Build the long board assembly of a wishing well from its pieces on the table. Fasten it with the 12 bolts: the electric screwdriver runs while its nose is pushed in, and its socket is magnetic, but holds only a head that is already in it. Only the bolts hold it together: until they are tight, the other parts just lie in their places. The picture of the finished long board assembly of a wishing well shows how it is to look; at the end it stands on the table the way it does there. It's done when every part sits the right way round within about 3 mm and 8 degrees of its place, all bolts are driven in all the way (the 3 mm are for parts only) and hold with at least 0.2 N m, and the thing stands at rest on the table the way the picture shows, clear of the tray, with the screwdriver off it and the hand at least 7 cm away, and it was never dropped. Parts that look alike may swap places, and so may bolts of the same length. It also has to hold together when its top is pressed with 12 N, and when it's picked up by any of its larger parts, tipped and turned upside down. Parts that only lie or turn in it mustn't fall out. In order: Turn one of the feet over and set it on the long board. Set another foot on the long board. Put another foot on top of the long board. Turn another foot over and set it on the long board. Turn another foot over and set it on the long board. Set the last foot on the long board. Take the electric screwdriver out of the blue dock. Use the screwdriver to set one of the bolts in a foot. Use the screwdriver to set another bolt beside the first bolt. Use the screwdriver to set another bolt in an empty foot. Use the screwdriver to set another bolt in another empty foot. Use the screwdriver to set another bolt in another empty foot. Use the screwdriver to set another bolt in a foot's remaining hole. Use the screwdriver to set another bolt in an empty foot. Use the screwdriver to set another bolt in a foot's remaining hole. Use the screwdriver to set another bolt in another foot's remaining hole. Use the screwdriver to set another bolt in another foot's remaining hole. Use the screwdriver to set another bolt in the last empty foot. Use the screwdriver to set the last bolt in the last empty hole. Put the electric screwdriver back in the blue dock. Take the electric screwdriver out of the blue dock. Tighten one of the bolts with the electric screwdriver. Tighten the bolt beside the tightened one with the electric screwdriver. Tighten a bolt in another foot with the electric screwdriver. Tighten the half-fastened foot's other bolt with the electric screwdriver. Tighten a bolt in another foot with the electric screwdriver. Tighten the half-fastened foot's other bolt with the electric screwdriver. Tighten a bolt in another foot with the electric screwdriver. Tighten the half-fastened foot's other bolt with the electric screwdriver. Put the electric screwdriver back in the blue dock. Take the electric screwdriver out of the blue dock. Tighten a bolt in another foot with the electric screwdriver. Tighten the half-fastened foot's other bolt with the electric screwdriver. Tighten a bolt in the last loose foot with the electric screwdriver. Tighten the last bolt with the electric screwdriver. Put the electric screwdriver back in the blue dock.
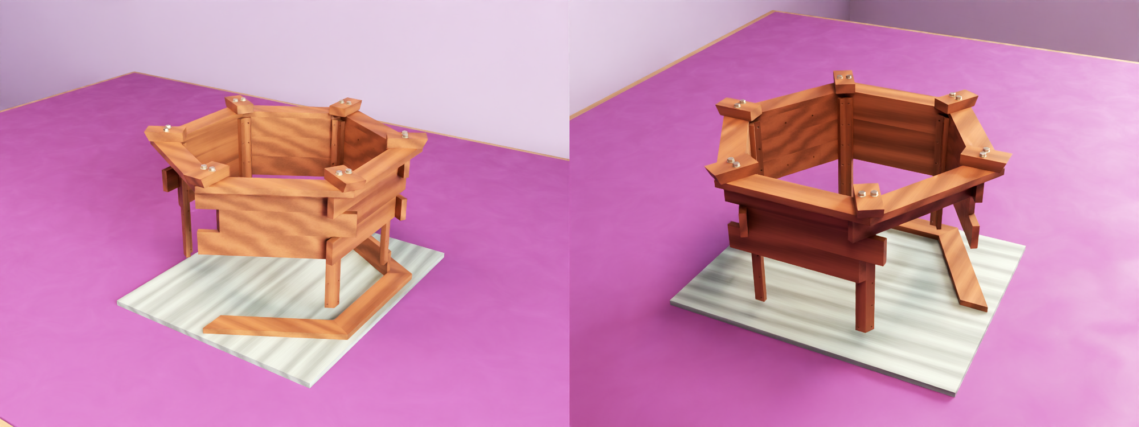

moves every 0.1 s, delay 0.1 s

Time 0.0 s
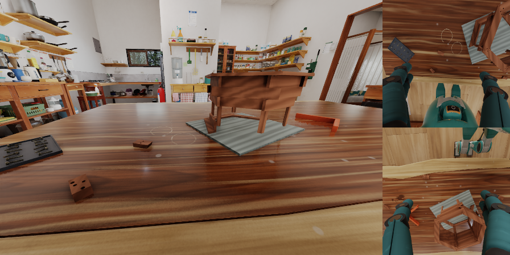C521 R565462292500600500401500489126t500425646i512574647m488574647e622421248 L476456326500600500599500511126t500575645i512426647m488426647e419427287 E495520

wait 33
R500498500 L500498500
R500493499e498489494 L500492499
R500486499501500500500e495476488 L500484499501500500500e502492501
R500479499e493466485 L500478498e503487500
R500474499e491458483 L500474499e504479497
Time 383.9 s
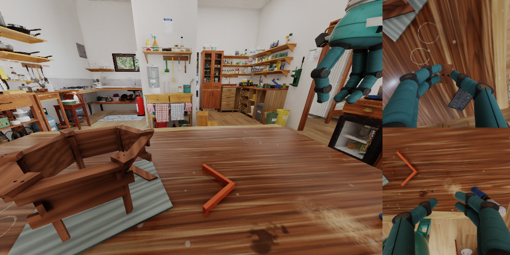C521 R575507318500600500600500509034t500474645i512525647m488525647e622467264 L361537281499600500474500404016t500516645i512484646m488482647e364494208 E495520

L498470500e496470500
L499481500e498480500
L500490501
hold
L500501500
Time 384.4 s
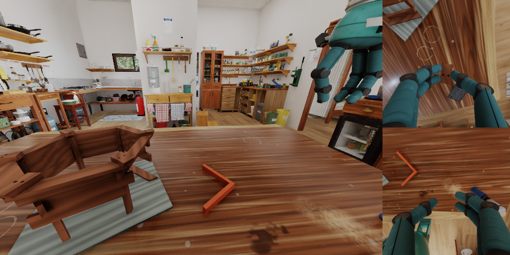C521 R575507318500600501600500509034t500474645i512525647m488525647e622467263 L361523281500600500474500404016t500516645i512484646m488482647e362480208 E495520

hold
hold
B499500497
B498500488
B496500474
B494499461
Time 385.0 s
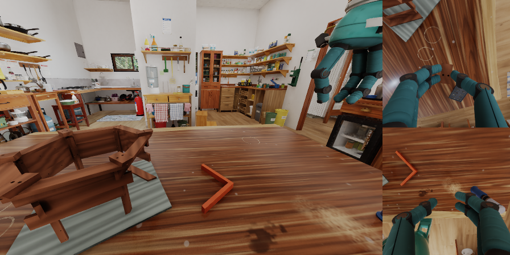C521 R575507318500600500600500509034t500474645i512525647m488525647e622467263 L361523281500600500473500404016t500516645i512484646m488482647e362480208 E495520

B493499450
B492499440
B490500432
B489500428
B489500426
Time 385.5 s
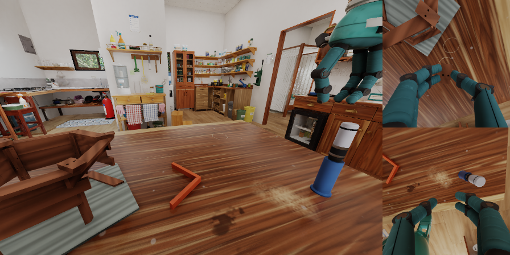C521 R575507318500600500600500509034t500474645i512525647m488525647e622467263 L361523281500600500473500404016t500516645i512484646m488482647e362480208 E495520

B489499426
B490499429
B491499434
B492500443
B493500453
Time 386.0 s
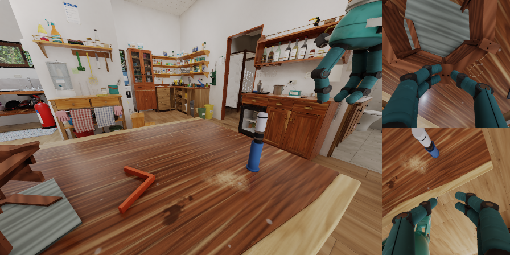C521 R575507318499600501600500509034t500474645i512525647m488525647e622467263 L361523281500600500474500404016t500516645i512484646m488482647e362481208 E495520

L499500500501500500500 B495500464
B497499476
B498499489
hold
hold
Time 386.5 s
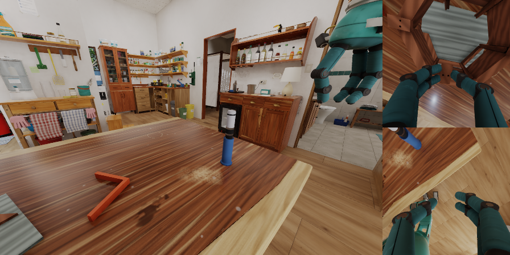C521 R575507318499600501600500509034t500474645i512525647m488525647e622467263 L361523281500600500474500404016t500516645i512484646m488482647e362480207 E495520

hold
hold
Lm500509497
hold
hold
hold
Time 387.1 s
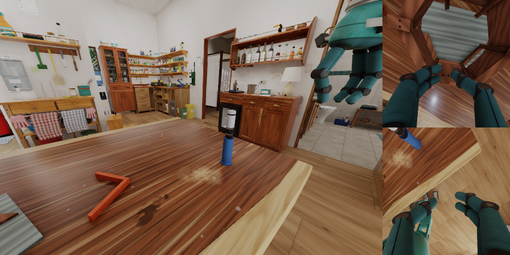C521 R575507318500600500600500509034t500474645i512525647m488525647e622467263 L361523281500600500473500404016t500516645i512484646m488482647e362480207 E495520

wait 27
Lt500487494
hold
L501500503500499500500t500489496i500509497m500507498
L502500509500497500500t500491497i500508498m500506499e501496508
L502500511500491500500t500492497i500507498m500505499
L501500507500483500500t500493498i500506498m500504499e501497505
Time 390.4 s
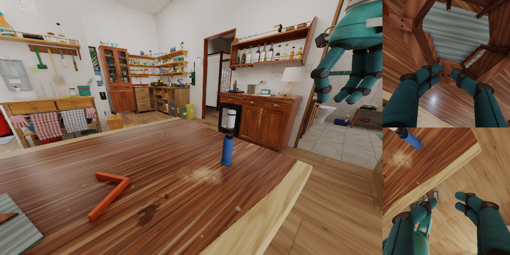C521 R575507318500600500600500509034t500474645i512525647m488525647e622467264 L361523283500600500475500403017t500516645i512484647m488482647e362480209 E495520

L501500502500477500500t500494498
L500500500501474500500i500506498
L500501500501473500500t500494498m500504499
L500500500500473500500m500503499
L500500501500473500500
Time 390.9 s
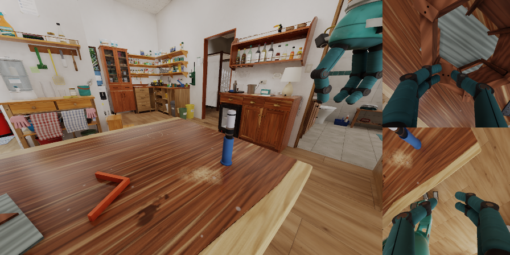C521 R575507318500600500600500509034t500474645i512525647m488525647e622467263 L362524285500600501517501401017t500517645i512484647m488481647e363480210 E495520

L500500501500473500500
L501500500500473500500t500495498i500505498
L501500500501473500500
L500501500501473500500
L500501500500473500500
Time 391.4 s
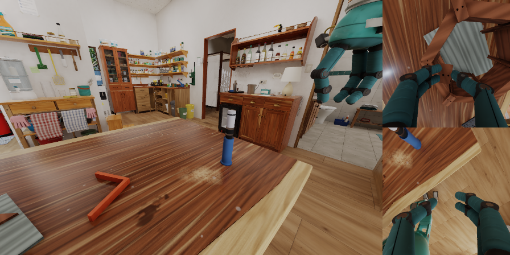C521 R575507318500600500600500509034t500474645i512525647m488525647e622467263 L362524285499600501563501422018t500517645i512484647m488481647e363480211 E495520

L500500500500473500500
L500500501500473500500i500505499
L500500500500473500500e500497500
L500501500501473500500e499490498
L500500501501473500500
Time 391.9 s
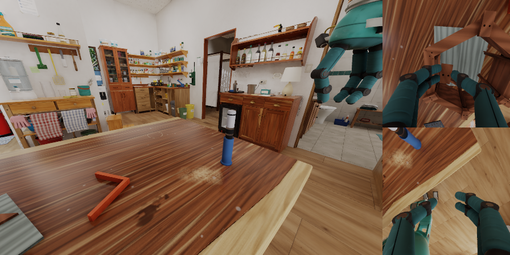C521 R575507318500600500600500509034t500474645i512525647m488525647e622467263 L362524285499600501593501463018t500517645i512483647m488481647e363481211 E495520

L501501501500474500500
L501500501500473500500
L500500500500473500500
L500500500500473500500
L500500500500474501500
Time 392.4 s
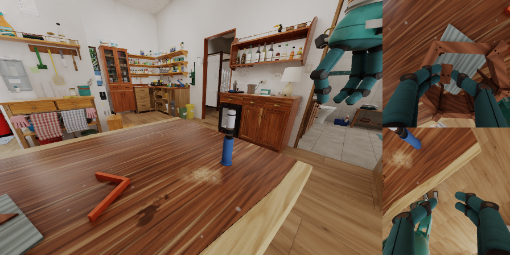C521 R575507318500600500600500509034t500474645i512525647m488525647e622467263 L362524285498600501599501513018t500517645i512483647m488481647e363480211 E495520

L500499501500475501500
L500500501500478500500
L500500500500480500500
L500500500500483500500e499497500
L500503501500488500500
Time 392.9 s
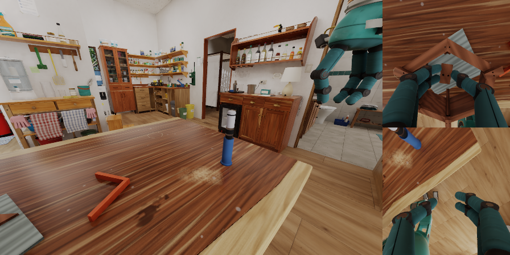C521 R575507318500600500600500509034t500474645i512525647m488525647e622467263 L362524285498600500584502555018t500517645i512483647m488481647e363481212 E495520

L501508503
L501507503
L501505501500500500500
L500502500
hold
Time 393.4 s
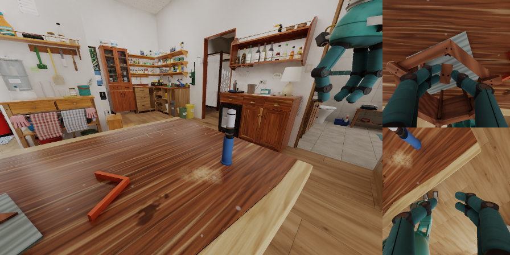C521 R575506318500600500600500509034t500474645i512525647m488525647e623467264 L362526286498600499577502564018t500517645i512483647m488481647e363481213 E495520

hold
hold
hold
hold
hold
Li500506498
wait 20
Li500505498
L498501504t500496499
L495502510500500501500
L492503514
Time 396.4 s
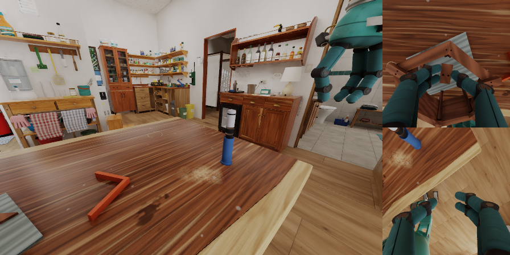C521 R575506318500600500600500509034t500474645i512525647m488525647e622467264 L361527288498600499577502563018t500517646i512484647m488481647e363481213 E495520

L490503516500499501500
L489504515500499502500m500502500
L491504514i500504499
L493505510500500501500
L496507505m500502499
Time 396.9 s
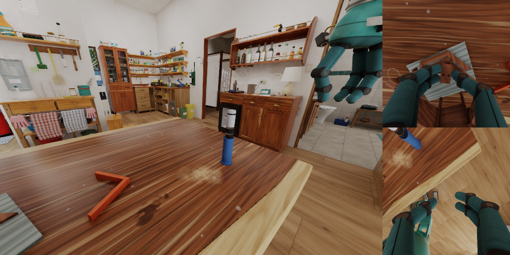C521 R575506318500600500600500509034t500474645i512525647m488525647e622467264 L356528295496600499577504564018t500518646i512484647m488481647e366484222 E495520

L498507502
hold
L500503500
hold
L501502500
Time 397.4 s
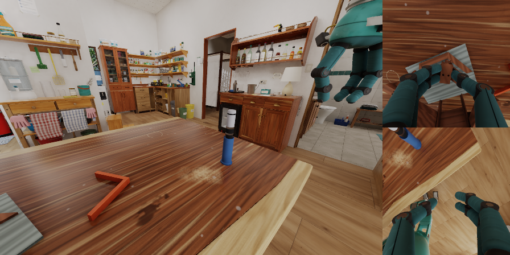C521 R575506318500600500600500509034t500474645i512525647m488525647e622467264 L355531296495600499577504564018t500517646i512484647m488481647e366485223 E495520

Lt500496499
Lt500498500i500502500m500501500
Lt500501500i500499500m500499500
Lt500502500i500498500m500498500
Lt500503500i500497500m500497500
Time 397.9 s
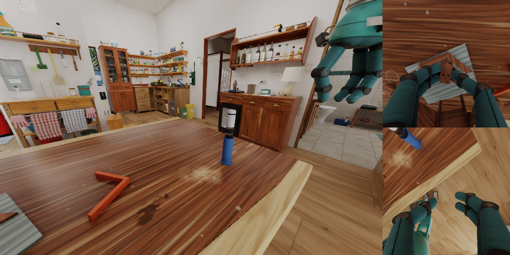C521 R575507318500600500600500509034t500474645i512525647m488525647e622467264 L356531296495600499577504564020t500518646i512483647m488480647e366485223 E495520

Lt500504500i500496500m500496500
Lt500508500i500494500m500495500
hold
Lm500498499
Lt500501500
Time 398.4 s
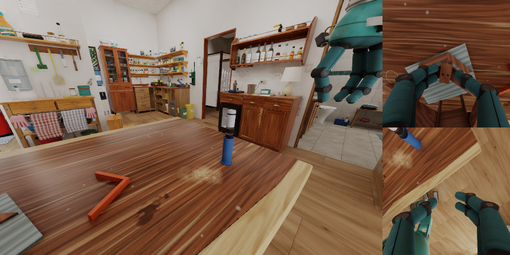C521 R575507318500600500600500509034t500474645i512525647m488525647e622467264 L356531296495600499577504564033t500526646i512476647m488475647e366485223 E495520

hold
hold
hold
hold
Lm500501500
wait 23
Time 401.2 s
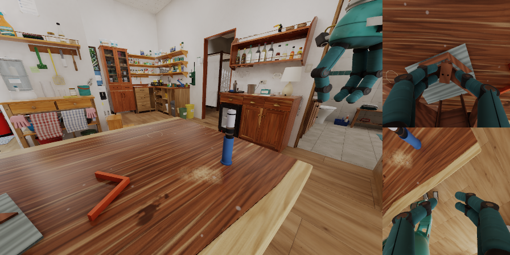C521 R575507318500600500600500509034t500474645i512525647m488525647e622467264 L356531296495600499577504564033t500526646i512476647m488476646e366485223 E495520

hold
hold
hold
hold
hold
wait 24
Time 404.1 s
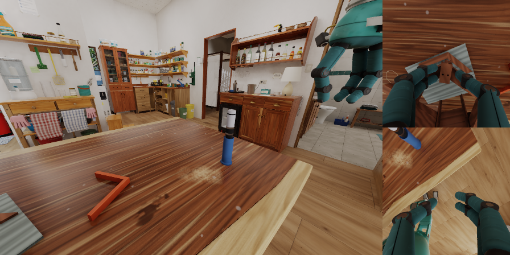C521 R575507318500600500600500509034t500474645i512525647m488525647e622467264 L356531296495600499577504564033t500526646i512476647m488476646e366485223 E495520

hold
hold
hold
hold
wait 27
R499500501500499500500 L500498499
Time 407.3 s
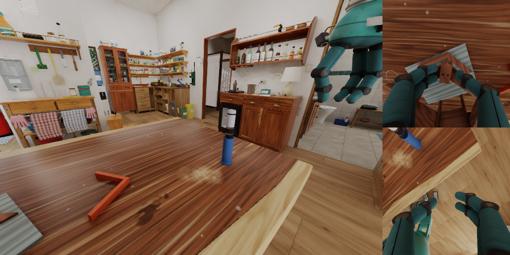C521 R575507318500600500600500509034t500474645i512525647m488525647e622467264 L356531296495600499577504564033t500526646i512476647m488476646e366485223 E495520

R498501503501493501500 L500490499
R496502505502487502500 L500480499
R494502507503481502500 L502470496500500498500e498483499
R492501508504477502500t500495500i500505500m500505500 L504466493e497476494
R492501509505474503500t500487500i500513500m500514500 L506468490501500498500e496475491
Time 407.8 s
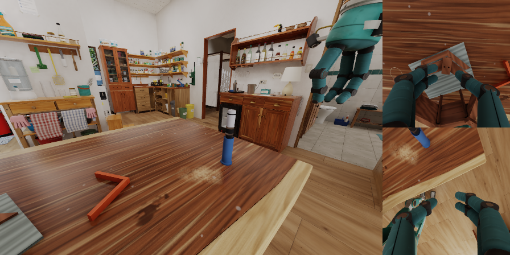C521 R572507321497600503595502531034t500474645i512525647m488525647e622468264 L356522295497600499577503564033t500526646i512476647m488476646e366481223 E495520

R491502509505473503500t500487500i500513500 L508473489500500497500e496476488
R491503509505473502500i500510500 L508478489
R491502510506473501500 L507481490500500498500
R492501510507473501500 L505485492
R491502510507473501500 L504490493e499490493
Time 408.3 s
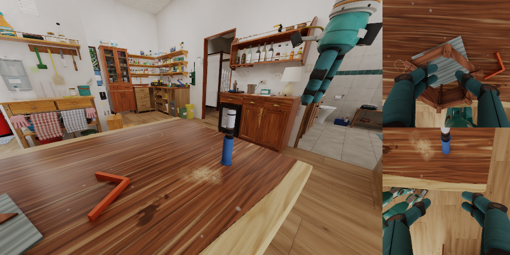C521 R567508326489599510568500574061t500461645i512538647m488538647e621470266 L360509289500600500577500564033t500526646i512476647m488476646e364471217 E495520

R491502510507473501500 L502495496
R490501510508473500500
R491503509508474500500
R491502510508474500500
R492501510509473499500
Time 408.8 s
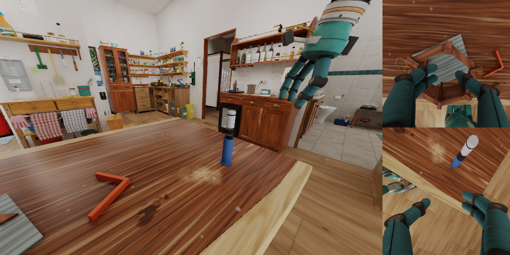C521 R562510331482597516524488596061t500460645i512539647m488538647e619473267 L361507288500600500577500564033t500526646i512476647m488476646e364468215 E495520

R492501509509474498500
R492501508510474498500
R492501508510474498500
R492501508510474498500
R493501508511474497500
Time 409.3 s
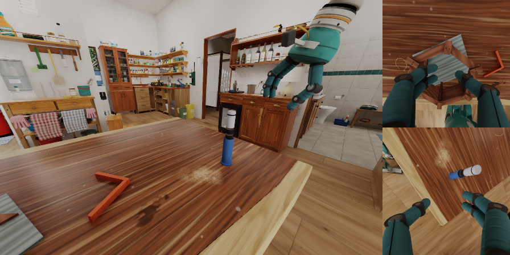C521 R557510336475594522475471592061t500460645i512539647m488538647e618476268 L361507288500600500577500564033t500526646i512476647m488476646e364468216 E495520

R492501508511475497500
R492502508511475497500
R492503508512475496500e501502500
R492504507513475496500
R493505507513476495500
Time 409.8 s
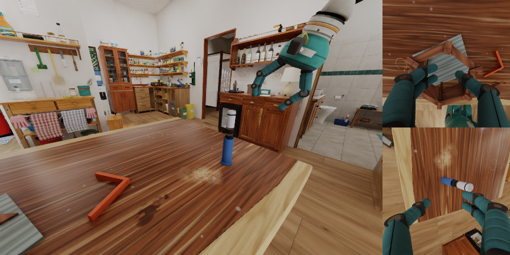C521 R553511341469590529435457563061t500460645i512539647m488538647e617477268 L361507288500600500577500564033t500526646i512476647m488476646e364468216 E495520

R493506508513476495500
R493508508513476495500
R493511507513476495500
R493512506514477494500
R493513506515477493500
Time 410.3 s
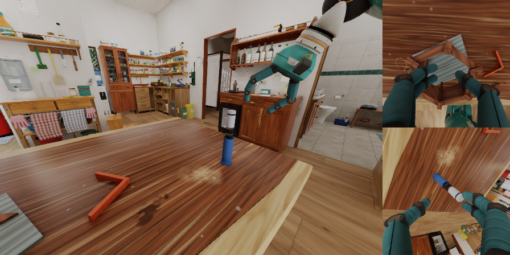C521 R549515345462586535412455516061t500460645i512539647m488538647e617481268 L361507288500600500577500564033t500526646i512476647m488476646e364468216 E495520

R493515507515477493500
R494515507515478493500
R494516506515478493500
R493515506515479493500
R494515505515479492500
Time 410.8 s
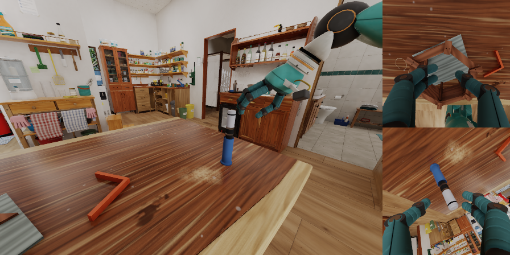C521 R545523348457580541411469466061t500460645i512539647m488538647e617487267 L361507288500600500577500564033t500526646i512476647m488476646e364468216 E495520

R494514505516480492500
R495513504515482492500
R495512503513484493500
R496510503511487494500
R497511503508490496500
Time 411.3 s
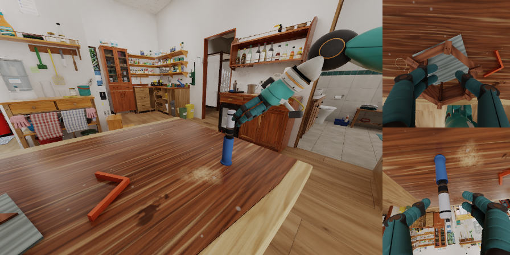C521 R542530351452575546426494433061t500460645i512539647m488538647e617492266 L361507288500600500577500564033t500526646i512476647m488476646e364468216 E495520

R498512502504495498500
R499512500
R500507500500500500500
hold
R500500500
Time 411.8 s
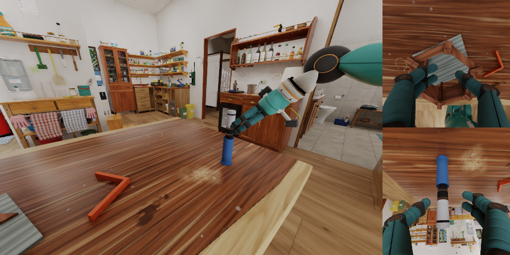C521 R541535352451573547431500428061t500460645i512539647m488538647e616495266 L361507288500600500577500564033t500526646i512476647m488476646e364468216 E495520

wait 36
R500500501t500503500i500497500m500497500
R498503505t500505500i500495500m500495500
R495506510t500505500
R492508514500500499500i500498500m500498500
R490510516499500499500t500509498i500493499m500493499
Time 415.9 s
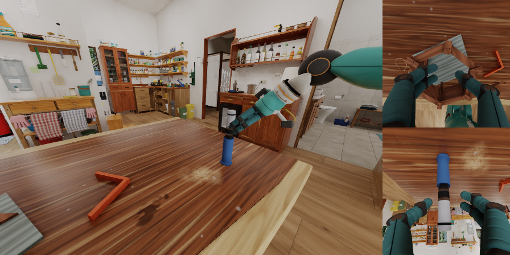C521 R540537355451573547431500428053t500465646i512535647m488535647e615496267 L361507288500600500577500564033t500526646i512476647m488476646e364468216 E495520

R491510515t500515497i500488498m500488498
R493510511t500499500i500499500m500499500
R495508508
R496507505m500506501
R498504502
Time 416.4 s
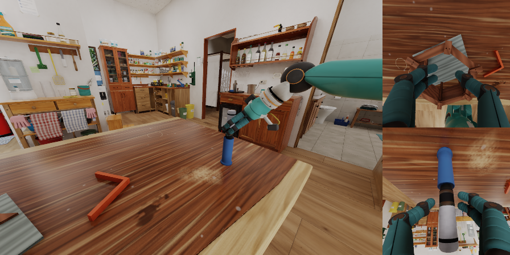C521 R536542361451574546431500428046t500468645i512531646m488531646e607499272 L361507288500600500577500564033t500526646i512476647m488476646e364468216 E495520

hold
hold
Rt500503500i500497500m500497500
Rt500505500i500495500m500495500
hold
Rt500505500i500495500m500495500
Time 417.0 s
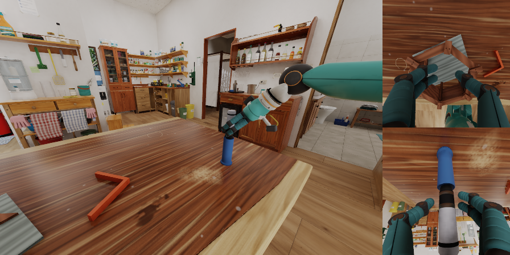C521 R535543361452574547431500428044t500469645i512530647m488530646e606499272 L361507288500600500577500564033t500526646i512476647m488476646e364468216 E495520

Rt500505500i500495500m500495500
Ri500495500m500495500
Rt500504500i500495500m500495500
Rt500504500i500495500m500495500
Rt500504500i500495500m500495500
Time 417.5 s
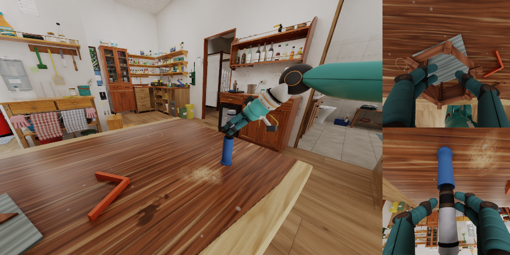C521 R535543361452574547431500428031t500475645i512523647m488523646e606499272 L361507288500600500577500564033t500526646i512476647m488476646e364468216 E495520

Rt500504500i500495500m500495500
Rt500504500i500501500m500495500
Rt500504499i500497499m500497499
Rt500514495i500488496m500490496
Rt500523489i500480492m500482492
Rt500526487i500478491m500480491
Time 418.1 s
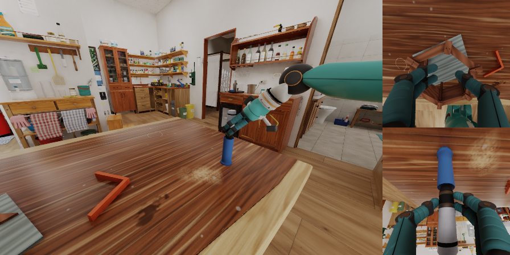C521 R535542361452574547431500428024t500479645i512520647m488519647e606499272 L361507288500600500577500564033t500526646i512476647m488476646e364468216 E495520

R500500501t500526488m500479492
Ri500478492
hold
hold
Ri500478491
